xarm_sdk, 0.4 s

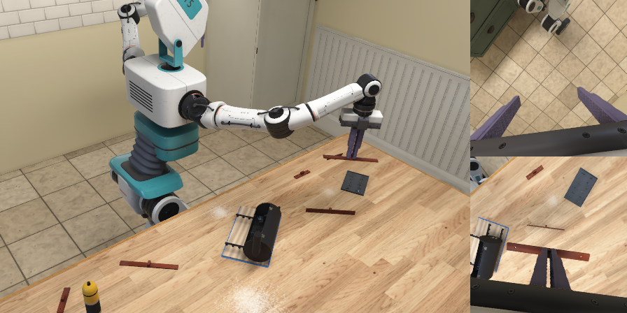R 364 -676 292, -1 0 -100, 73 -68 -1, 7. L 432 399 349, 0 0 -100, -78 63 0, 128. Base. Camera -793 -1347 1094, 56 62 -55, 76 -64 6
right.set_servo_cartesian([364.3, -675.8, 291.5, -179.7, 0.5, 47.3])
right.set_gripper_position(45)
left.set_servo_cartesian([432.0, 398.5, 348.6, -180.0, 0.0, -129.2])
left.set_gripper_position(850)
base.move(0.0, 0.0, 0.0)

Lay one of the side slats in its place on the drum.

right.set_servo_cartesian([363.5, -676.2, 291.7, -179.7, 0.5, 47.3])
right.set_gripper_position(0)
left.set_servo_cartesian([430.9, 398.6, 348.4, -179.9, 0.0, -129.2])
base.move(70.7, -0.9, -0.2)
